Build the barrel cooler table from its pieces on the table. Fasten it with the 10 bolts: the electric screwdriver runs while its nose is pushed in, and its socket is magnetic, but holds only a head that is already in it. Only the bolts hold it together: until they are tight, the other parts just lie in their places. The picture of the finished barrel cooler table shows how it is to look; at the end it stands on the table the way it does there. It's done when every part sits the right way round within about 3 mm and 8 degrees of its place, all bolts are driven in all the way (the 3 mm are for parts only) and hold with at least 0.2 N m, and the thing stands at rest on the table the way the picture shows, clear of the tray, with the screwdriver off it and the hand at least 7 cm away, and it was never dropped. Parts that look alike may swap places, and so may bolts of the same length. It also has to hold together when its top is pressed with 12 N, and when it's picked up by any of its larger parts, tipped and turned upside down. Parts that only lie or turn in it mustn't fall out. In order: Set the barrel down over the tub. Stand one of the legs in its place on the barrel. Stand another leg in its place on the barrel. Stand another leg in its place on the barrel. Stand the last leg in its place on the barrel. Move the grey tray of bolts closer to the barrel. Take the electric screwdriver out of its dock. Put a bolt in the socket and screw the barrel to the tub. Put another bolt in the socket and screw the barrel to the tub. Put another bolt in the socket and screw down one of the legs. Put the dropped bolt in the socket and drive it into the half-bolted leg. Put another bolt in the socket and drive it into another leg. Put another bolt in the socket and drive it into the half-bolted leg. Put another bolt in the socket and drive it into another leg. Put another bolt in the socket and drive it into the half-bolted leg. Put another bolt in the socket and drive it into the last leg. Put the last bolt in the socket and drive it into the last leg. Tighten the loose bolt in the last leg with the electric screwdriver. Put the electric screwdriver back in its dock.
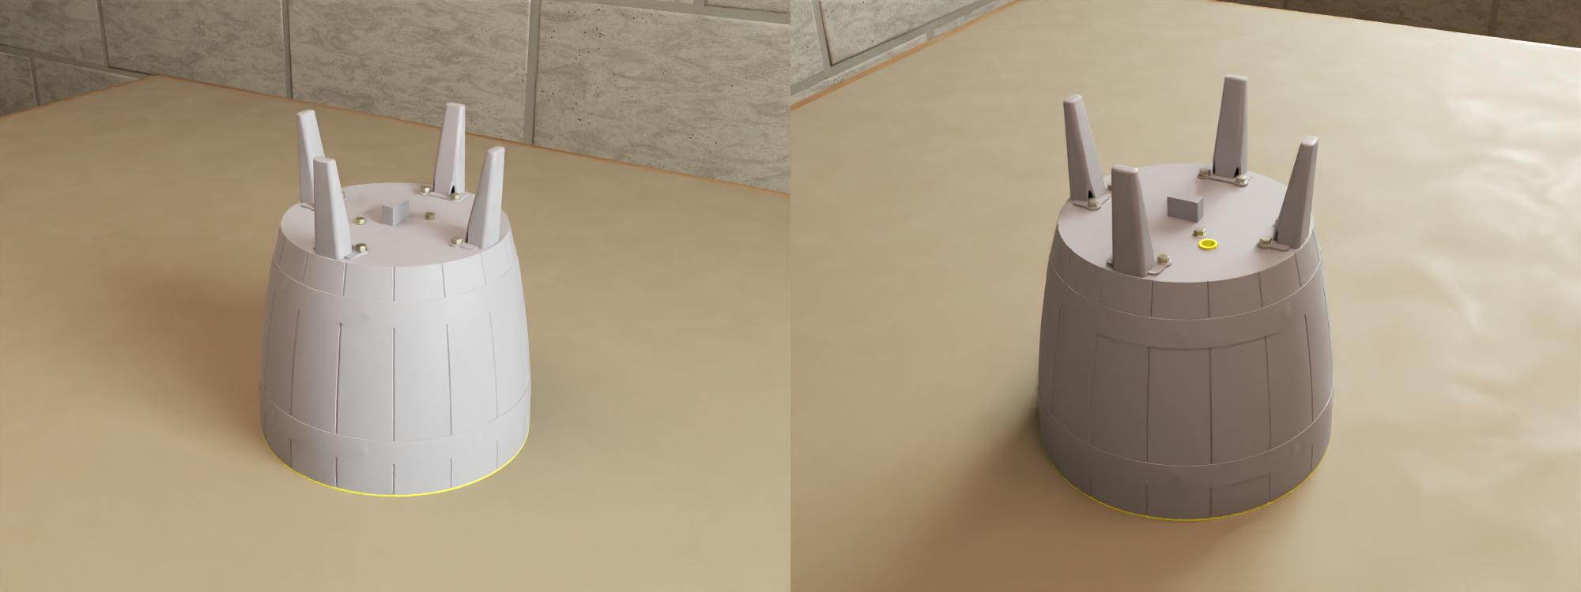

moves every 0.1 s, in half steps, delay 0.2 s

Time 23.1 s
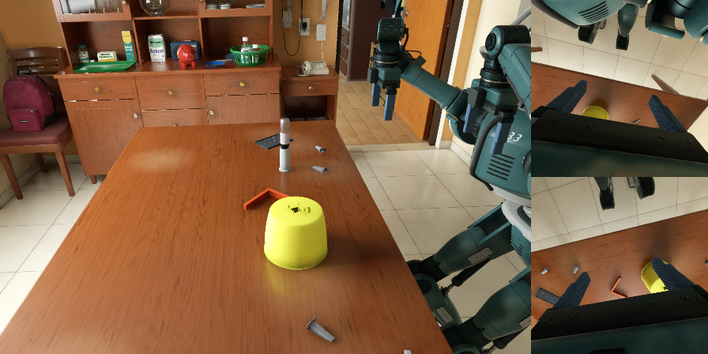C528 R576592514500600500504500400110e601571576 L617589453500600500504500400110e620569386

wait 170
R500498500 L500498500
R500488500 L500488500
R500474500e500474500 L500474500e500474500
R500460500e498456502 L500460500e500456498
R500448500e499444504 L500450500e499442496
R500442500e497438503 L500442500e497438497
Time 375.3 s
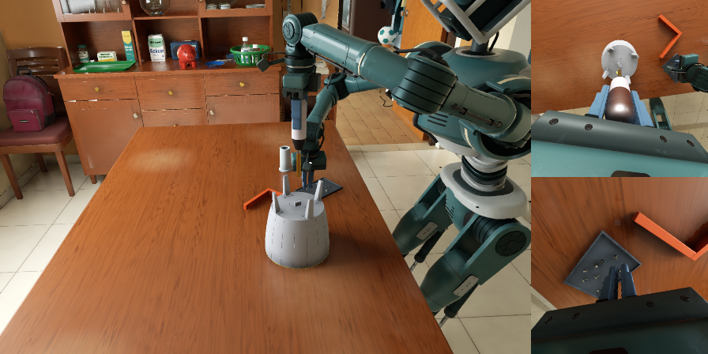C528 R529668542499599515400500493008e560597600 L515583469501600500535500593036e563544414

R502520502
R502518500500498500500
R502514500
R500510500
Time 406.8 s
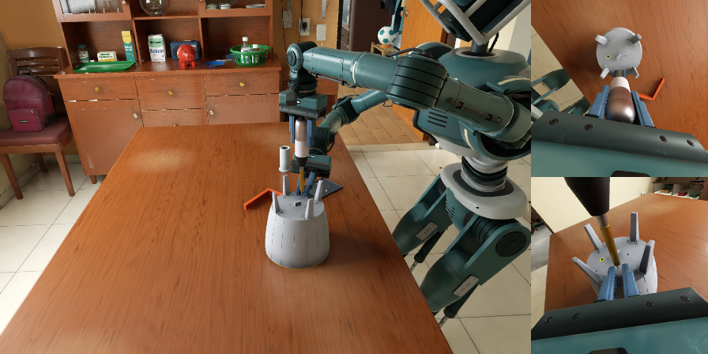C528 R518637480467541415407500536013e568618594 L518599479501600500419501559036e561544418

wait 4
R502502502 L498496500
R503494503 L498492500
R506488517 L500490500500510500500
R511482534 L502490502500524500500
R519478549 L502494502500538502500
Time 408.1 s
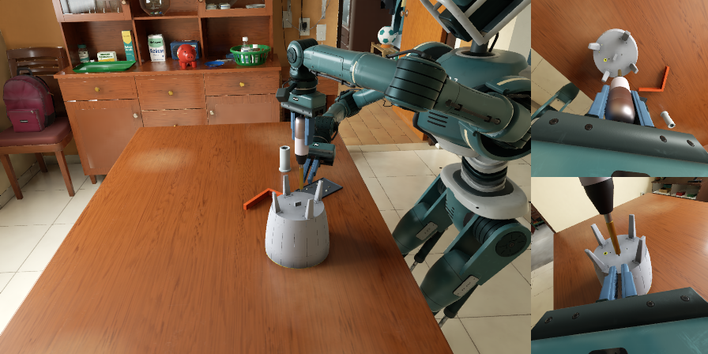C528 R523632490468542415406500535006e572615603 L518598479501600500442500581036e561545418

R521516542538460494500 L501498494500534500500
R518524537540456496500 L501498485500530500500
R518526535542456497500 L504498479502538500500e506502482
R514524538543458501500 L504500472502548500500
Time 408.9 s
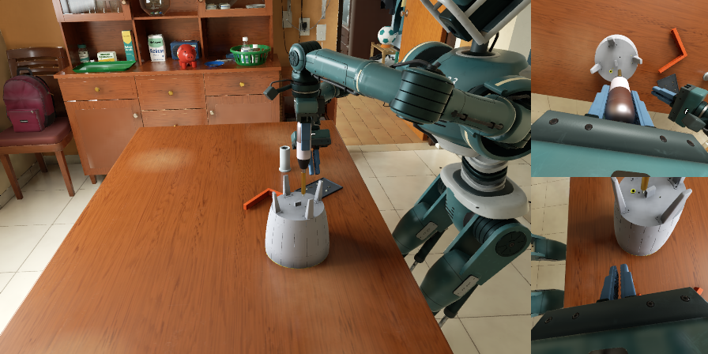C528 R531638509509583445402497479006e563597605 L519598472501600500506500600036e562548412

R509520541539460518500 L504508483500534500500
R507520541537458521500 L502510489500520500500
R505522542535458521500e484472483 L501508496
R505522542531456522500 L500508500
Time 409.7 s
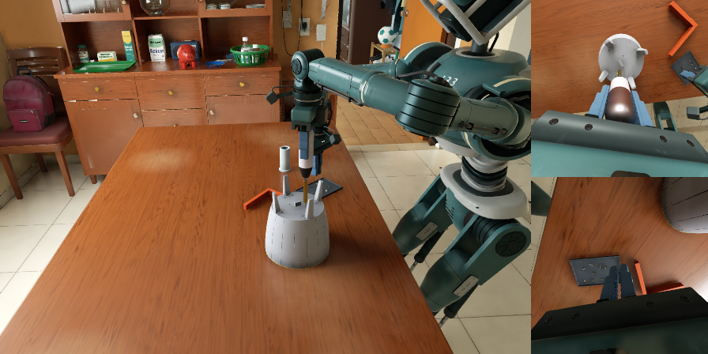C528 R534648528500600500439500421006e557587599 L520602467501600500536500593036e563552407

R511522543504442507500 L500504500
R511524541504442507500 L500504500
R512524538502442508500 L500504500
R510522539502442508500 L502502500
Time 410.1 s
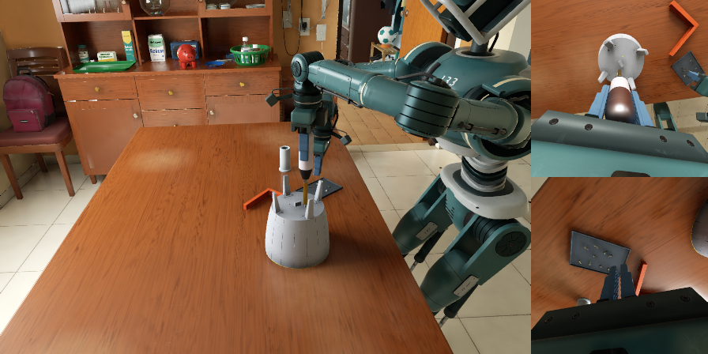C528 R536653537493600501476500403006e562587607 L520603468501600500536500593036e563553407

R509522541499442506500 L500502500
R508524539499444506500
R510526537499448506500
R508532527499460506500
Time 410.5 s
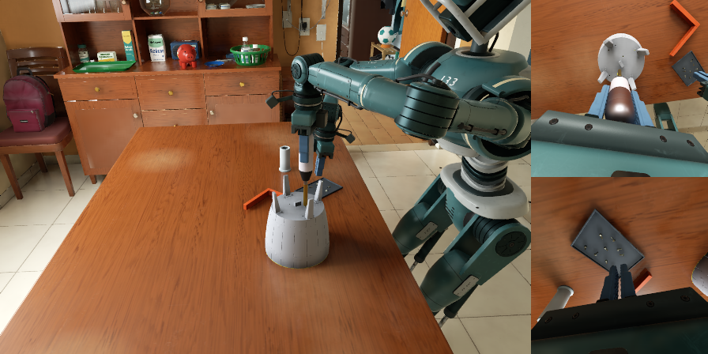C528 R538657544488599498513500401006e567586613 L520604467501600500535500593036e563553407

R505540513499478504500
R501538504
R498528502
R498516500
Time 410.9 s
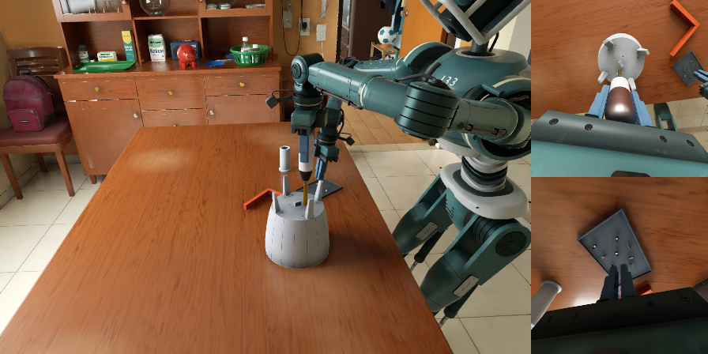C528 R539664549486599494537500407006e573588618 L520604468501600500535500593036e563553407

R500506500
hold
hold
hold
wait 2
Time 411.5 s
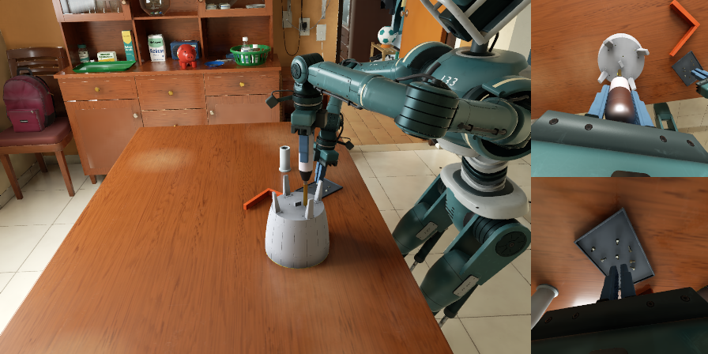C528 R539667549486599494536500407006e573590618 L520604468501600500535500593036e563553407

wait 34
R500502500
R500512500
R502520502
R502524502
R500522500e495502495
R500516500
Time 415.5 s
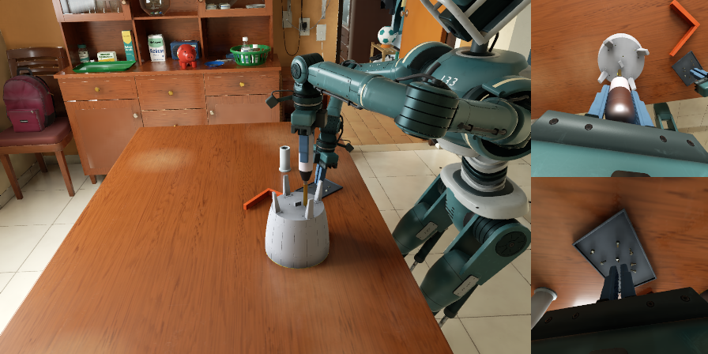C528 R539670549486599494536500407006e573590618 L520604468501600500535500593036e563553407

R498512498
R500510500
R500508500
hold
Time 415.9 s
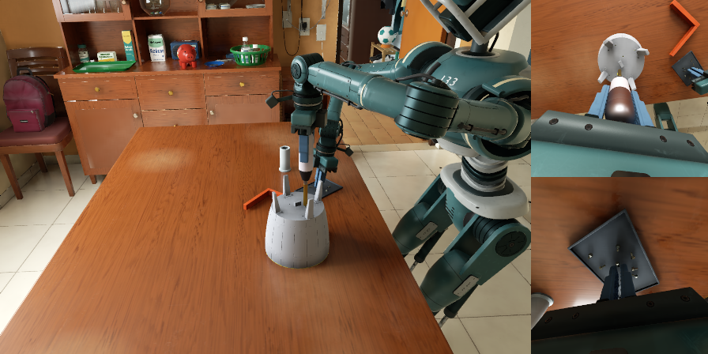C528 R539674549486599494536500407006e572592617 L520604468501600500535500593036e563553407

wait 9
R498502498
hold
L500498500
hold
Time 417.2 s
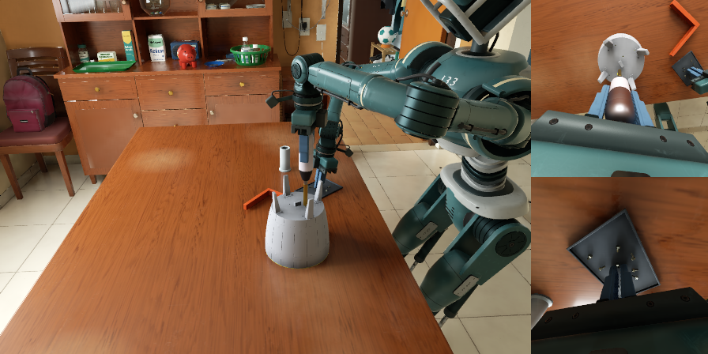C528 R539674549486599494536500407006e572592616 L520604468501600500535500593036e563553407

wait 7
R500500500500498500494
hold
R500500500500500500500
hold
hold
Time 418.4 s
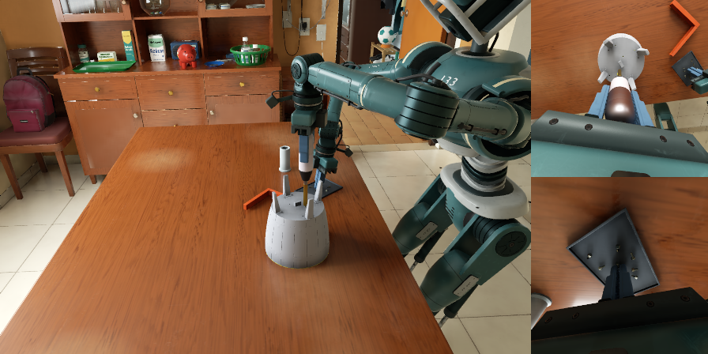C528 R539674548486599494537500407002e572592616 L520604467501600500535500593036e563553407

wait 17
R500496500
R500484500
R497468497500504500500
R496454491500514498500
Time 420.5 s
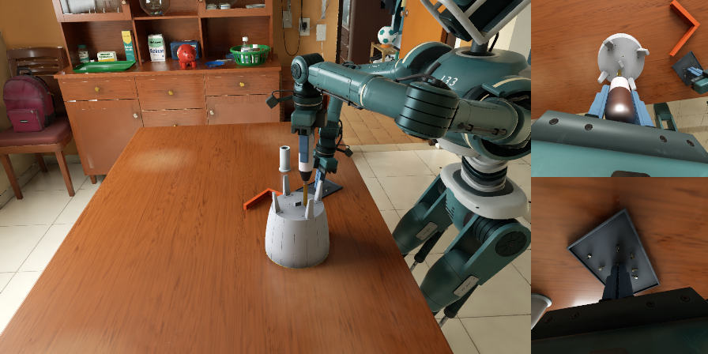C528 R539674549486599494537500407002e572592616 L520604467501600500535500593036e563553407

R496452480501528496500
R493458469501544494500
R491466459500554492500
R489470457500560492500
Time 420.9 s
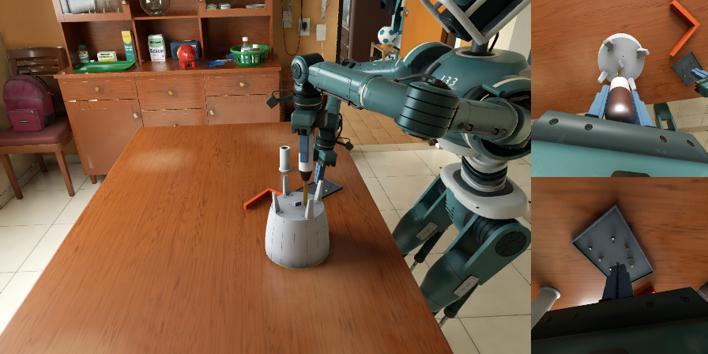C528 R538665547486599496527500404002e571589616 L520604468501600500535500593036e563553407

R489468457500560492500
R489468457498560492500
R491468457498560492500
R493468457496560493500
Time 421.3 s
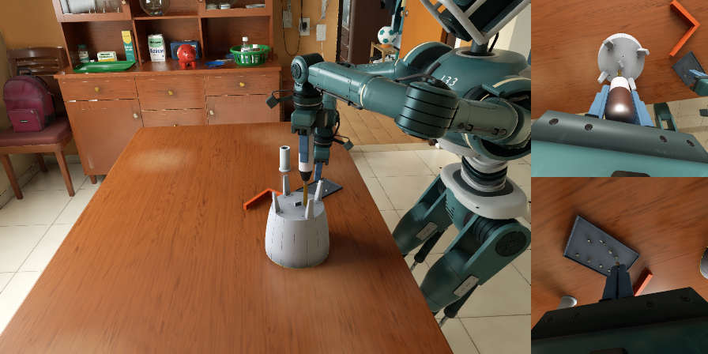C528 R536658538492600501486500401002e563589607 L520604467501600500535500593036e563553407

R492468455494558491500
R492470453492558490500
R492472453484554485500
R494474454475550481500
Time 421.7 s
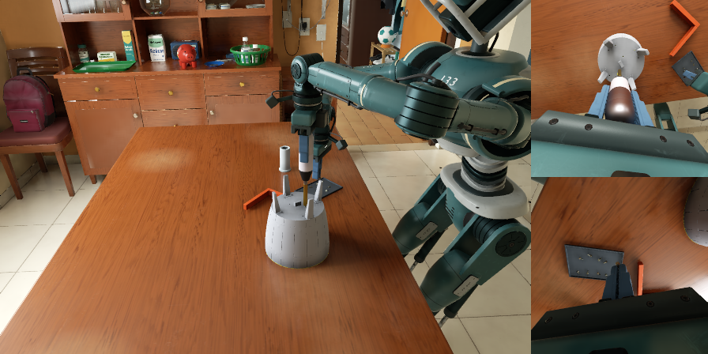C528 R534651527500600500441499419002e557590598 L520604468501600500535500593036e563553407

R494476454469546478500
R493478457465544479500
R493478457463544479500
R493476457461542482500e519518521
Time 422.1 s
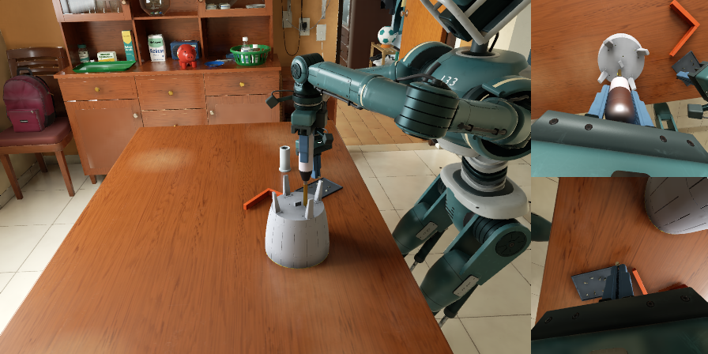C528 R533646518509598483418498442002e557592597 L520604468501600500535500593036e563553407

R491474457458542485500
R490472455457542489500
R488470455458542493500
R487468458458542495500
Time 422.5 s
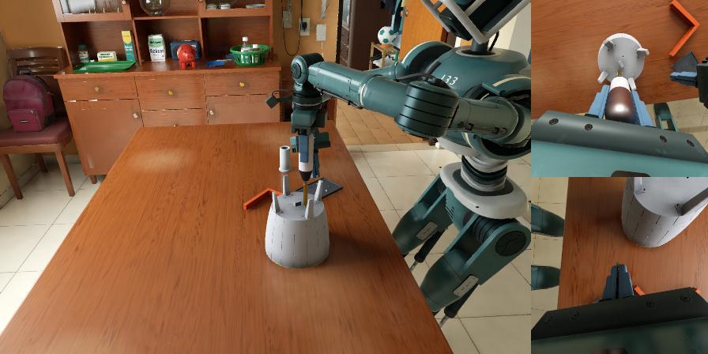C528 R531641509512588453404498471002e560596601 L520603467501600500536500593036e563552407

R483470461457542499500
R482470463456542503500
R479472461458542505500
R478476456460540506500
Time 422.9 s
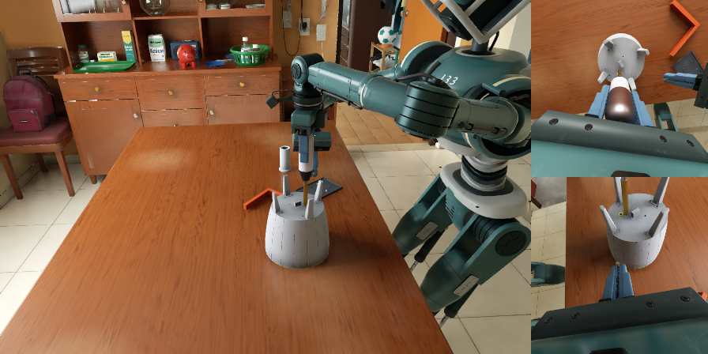C528 R528634500496569427400498503002e566602606 L520604467501600500535500593036e563553407

R479486451466534505500
R481500451478522503500
R482512453490510502500
R482520455
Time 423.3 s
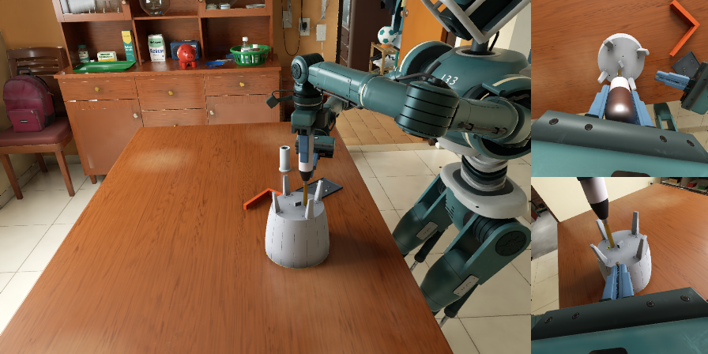C528 R523630491472546416405499531002e571610605 L520604467501600500535500593036e563553407

R486522462
R490520473500500500500e489508476
R495518485
R496516493
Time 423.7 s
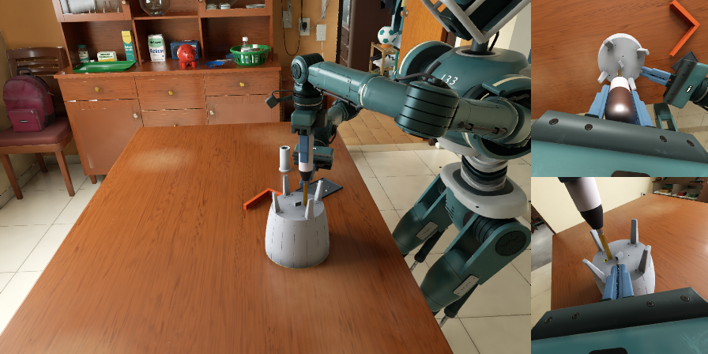C528 R519634481468542415407500535002e568617595 L520604467501600500535500593036e563553407

R500516498
R500512500
R500508500
R500506500
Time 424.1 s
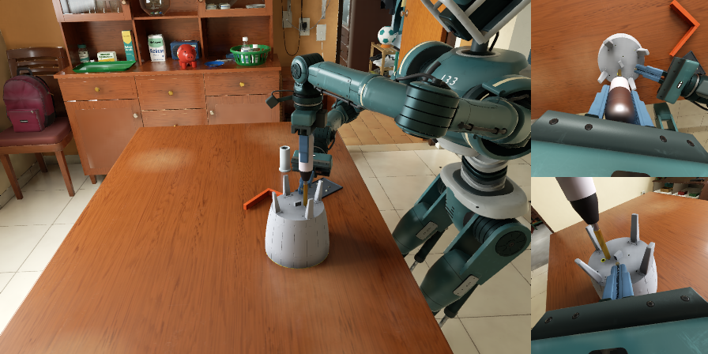C528 R519637480468542415407500536002e568618594 L520604467501600500535500593036e563553407

R500508500
hold
hold
hold
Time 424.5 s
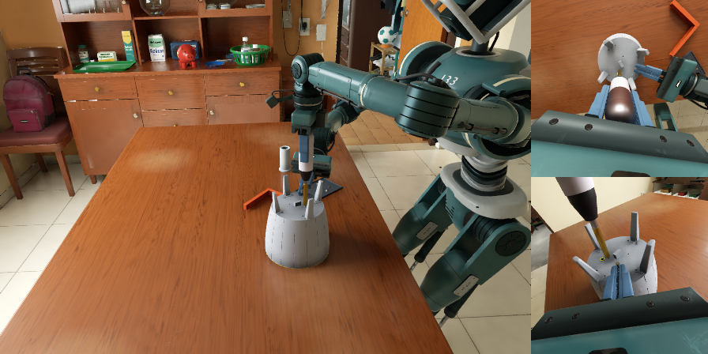C528 R518637480467541415407499535002e568618594 L520603468501600500535500593036e563553407

hold
hold
hold
hold
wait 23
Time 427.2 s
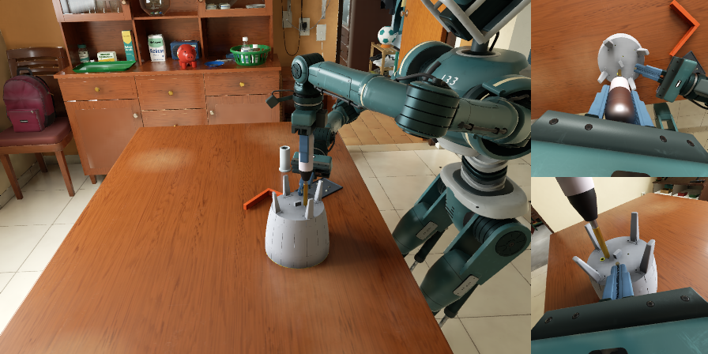C528 R518637480467541415407499535002e568618594 L520604468501600500535500593036e563553407

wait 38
L500500500
L500502500
hold
L500502498
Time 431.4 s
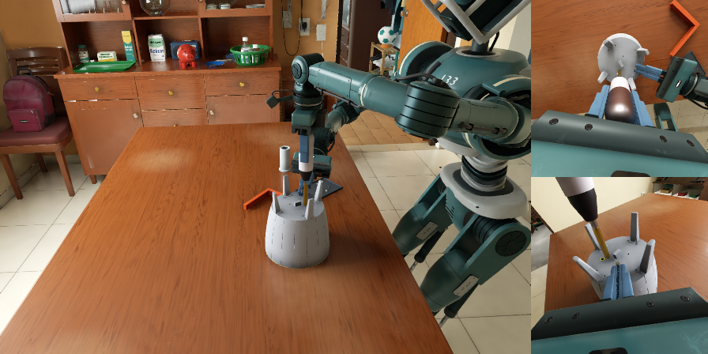C528 R518637480467541415406499535002e568618594 L520604468501600500536500593036e563553407

hold
hold
hold
hold
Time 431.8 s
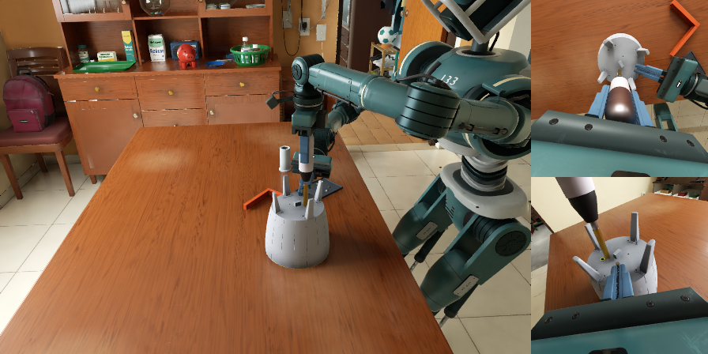C528 R519637480467541415406499535002e568618594 L520604467501600500535500593036e563553406

hold
hold
hold
hold
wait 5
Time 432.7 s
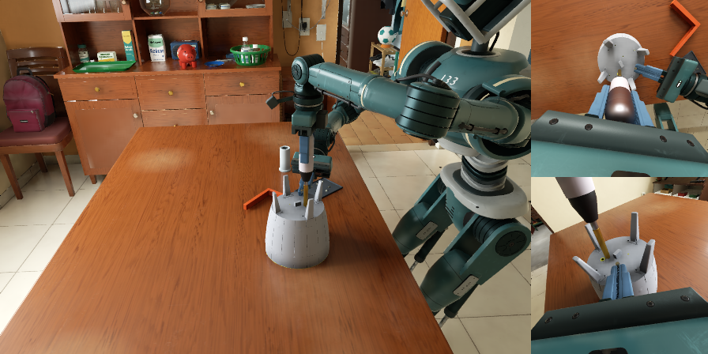C528 R519637480467541415406499535002e568618594 L520604467501600500535500593036e563553406

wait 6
L498498500
hold
L498500502
L500504502
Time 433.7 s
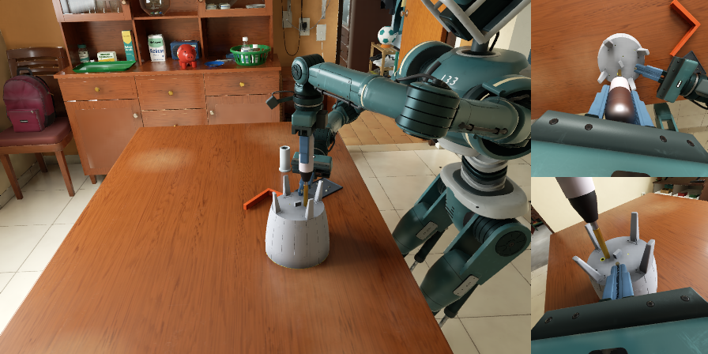C528 R519637480467541415406499535002e568618594 L520604467501600500535500593036e563553407

L500508500
L500512500
hold
hold
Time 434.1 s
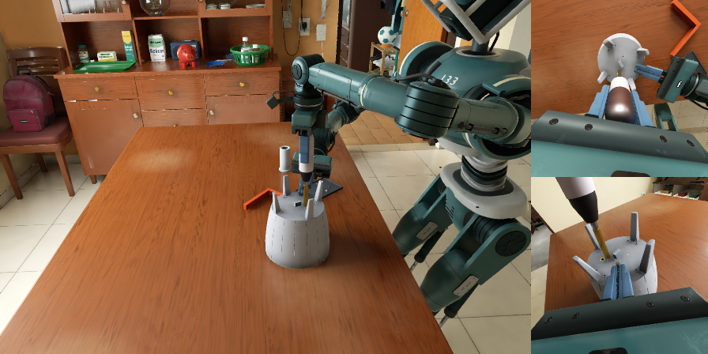C528 R519637480467540415406499535002e568618594 L520604467501600499536501593036e563553407

L500508500502502500500
hold
hold
hold
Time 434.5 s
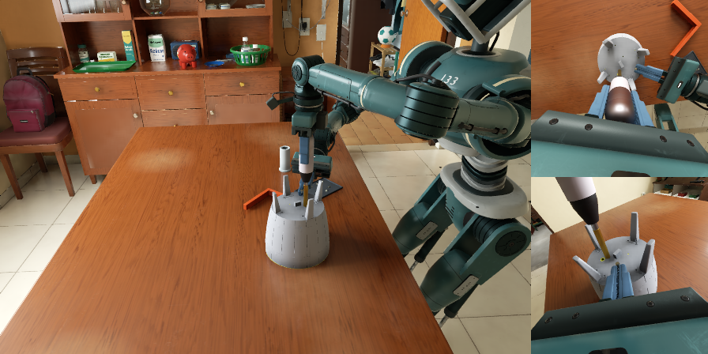C528 R519637480467540415406499535002e568618594 L520605468500600499536501593036e563553407

hold
hold
hold
hold
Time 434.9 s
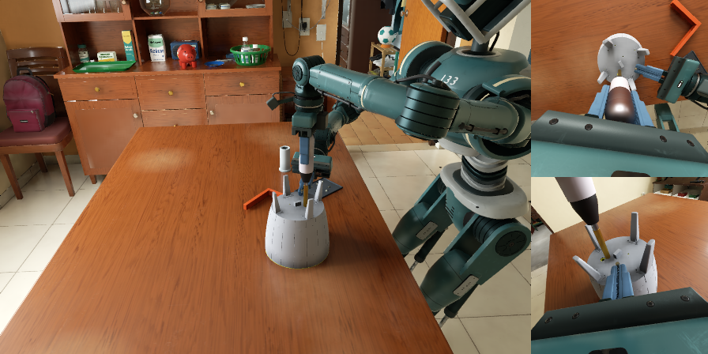C528 R519637480467541415407499535002e568618594 L520605467500600499536501593036e563553406

hold
hold
hold
hold
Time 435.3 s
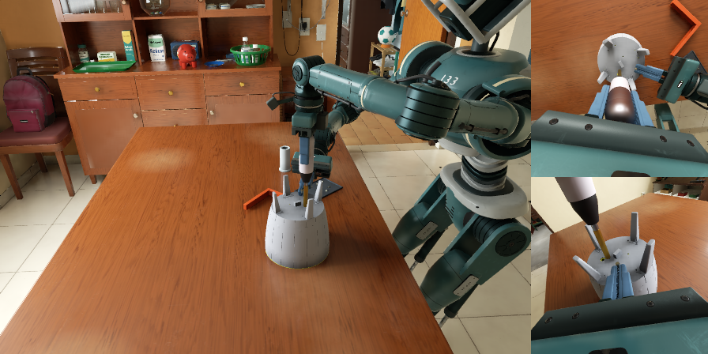C528 R519637480467541415407499535002e568618594 L520605467500600499536501593036e563553406

hold
hold
L498506500
hold
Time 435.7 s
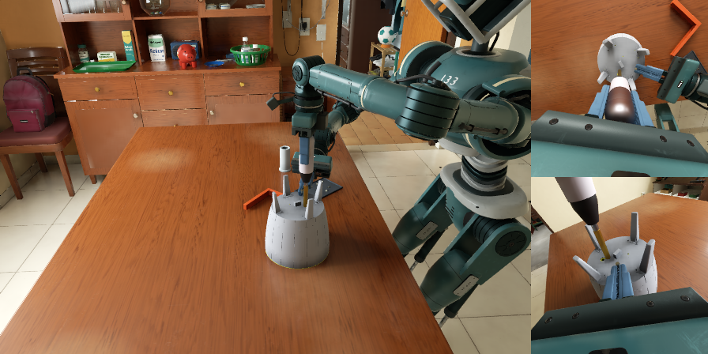C528 R519637480467541415407499535002e568618594 L520605467500600499536500593036e563553406

L498508500
hold
L500508500
hold
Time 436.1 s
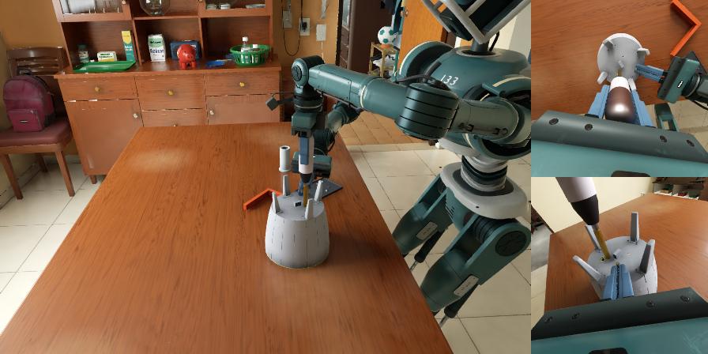C528 R519637480467541415407499535002e568618594 L520605467501600499536500593036e563553407

L500504500
L498500500
L498500500
L500500500
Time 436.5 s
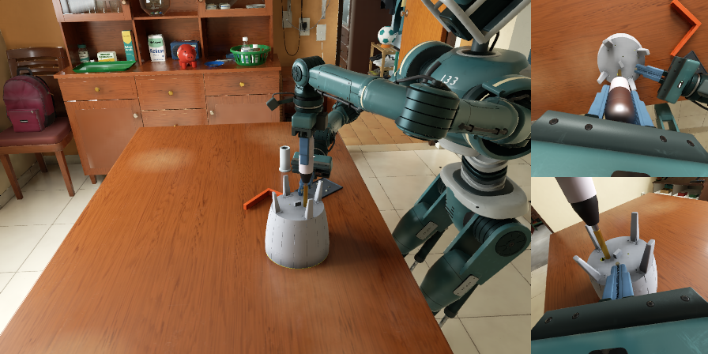C528 R519637480467541415407499536002e568618594 L520605467500600499536500593036e563553406

hold
hold
hold
hold
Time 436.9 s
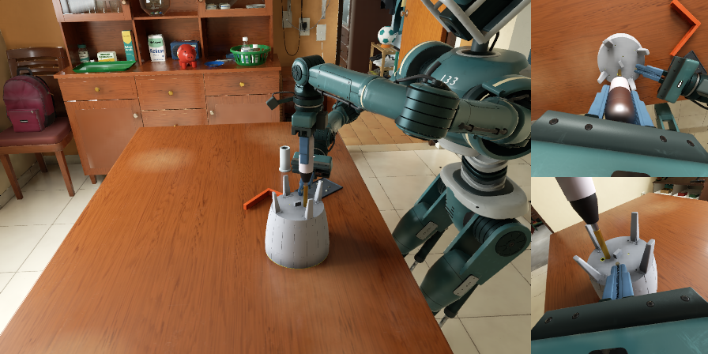C528 R519637480467541415407499535002e568618594 L520605467500600500536500593036e563553406

hold
hold
hold
hold
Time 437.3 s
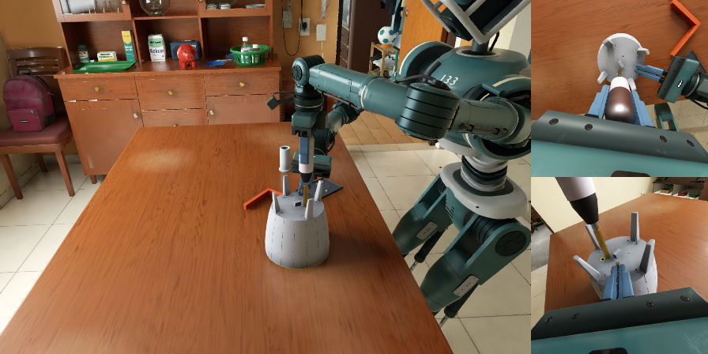C528 R519637480467541415407499535002e568618594 L520605467500600500536500593036e563553406

hold
hold
hold
hold
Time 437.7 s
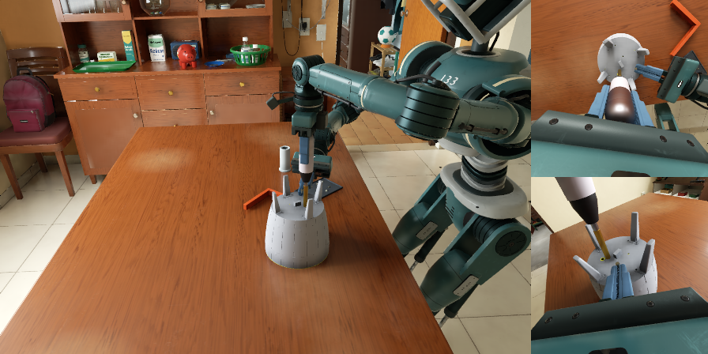C528 R519637480467541415407499535002e568618594 L520605467500600500536500593036e563553406

hold
hold
hold
hold
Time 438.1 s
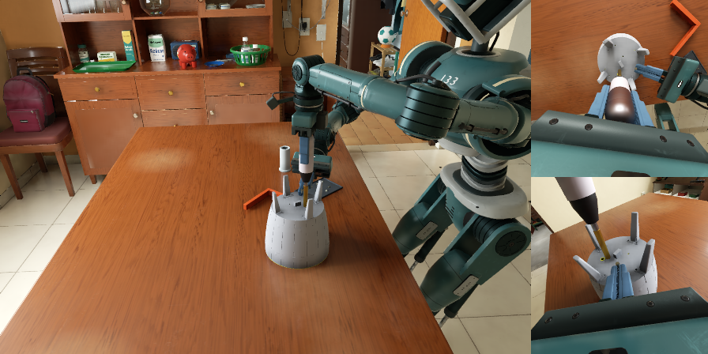C528 R519637480467541415407499535002e568618594 L520605467500600500536500593036e563553406

hold
hold
hold
L498500500
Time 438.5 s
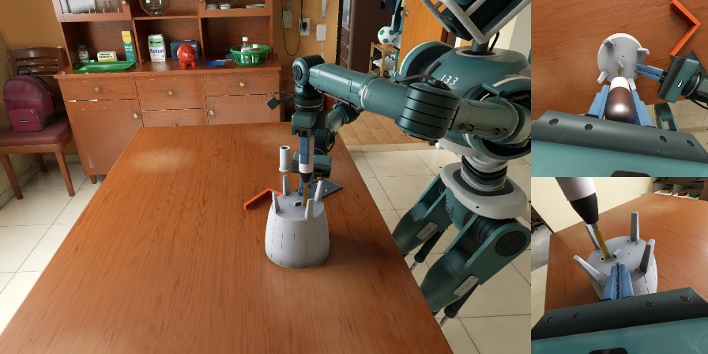C528 R519637480467541415407499535002e568618594 L520605467500600500536500593036e563553406

L498496500
L498486500
L498472498
L500458500
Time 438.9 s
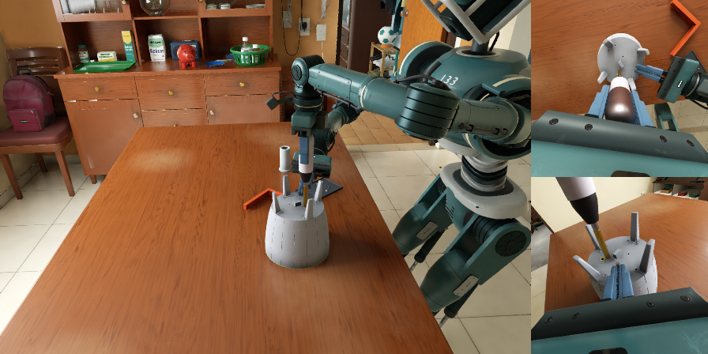C528 R519637480467541415406499535002e568618594 L520604467501600500536500593036e563553407

L501454506
L503454514
L501468524
L500484529e495484524
